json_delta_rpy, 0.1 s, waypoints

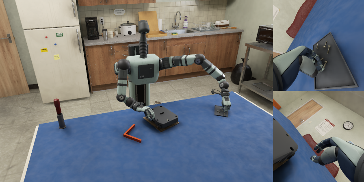R 621 -117 862, 60 35 -72, 62 36 70, 18, tips 13 24 105, 20 55 105, 5 54 106, -8 34 56. L 551 505 760, 0 0 -100, -97 23 0, 0, tips 15 -34 89, 16 -46 90, 6 -37 56, -8 -35 50. Base. Camera 1668 -482 1615, -87 22 -44, 26 96 -3

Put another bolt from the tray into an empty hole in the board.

{"right": {"position": {"x": 0.3, "y": -0.3, "z": 0.6}, "rotation": {"roll": 0.0, "pitch": 0.3, "yaw": 0.0}, "thumb": {"thumb_x": 0.1, "thumb_y": -0.2, "thumb_z": 0.1}, "index": {"index_x": 0.3, "index_y": 0.1, "index_z": 0.2}, "middle": {"middle_x": 0.0, "middle_y": 0.7, "middle_z": -0.2}, "ring": {"ring_x": -0.3, "ring_y": 0.0, "ring_z": 0.3}}, "left": {"position": {"x": 0.0, "y": 0.2, "z": 5.5}, "rotation": {"roll": 0.0, "pitch": 0.1, "yaw": 0.0}, "thumb": {"thumb_x": 0.1, "thumb_y": -1.6, "thumb_z": -0.2}, "index": {"index_x": 0.0, "index_y": 1.6, "index_z": -0.2}, "middle": {"middle_x": 0.0, "middle_y": -0.2, "middle_z": -0.7}, "ring": {"ring_x": 0.0, "ring_y": 0.0, "ring_z": 0.1}}, "base": {"forward": 0.7, "left": -0.6, "turn_left": 0.0}}
